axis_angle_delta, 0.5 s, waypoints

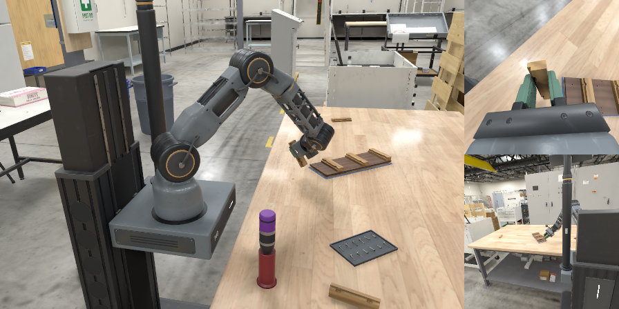R 361 420 109, -41 72 -56, 69 65 33, 24. Base. Camera 433 -851 616, -23 90 -38, 97 23 -3

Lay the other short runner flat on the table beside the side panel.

position: -0.3 4.0 -0.7; rotation: -0.24 -0.74 0.63 37.5; gripper: 0.0
base: 0.0 0.0 0.0
